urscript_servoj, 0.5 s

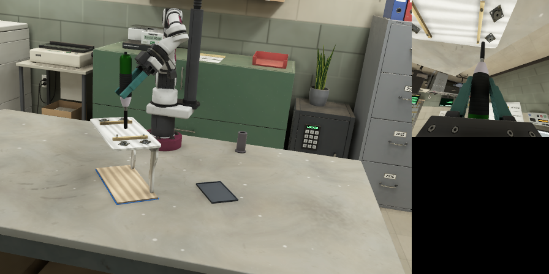R joints -18 27 74 -67 78 61, 534 11 345, 46 -53 -71, 77 64 2, 35. Camera 1778 473 669, -94 -15 -32, -19 98 9
servoj([-0.3185, 0.4753, 1.2918, -1.1643, 1.3582, 1.0677])
rq_move(143)

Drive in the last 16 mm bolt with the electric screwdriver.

servoj([-0.2776, 0.4832, 1.3368, -1.1741, 1.2931, 1.1074])
rq_move(174)
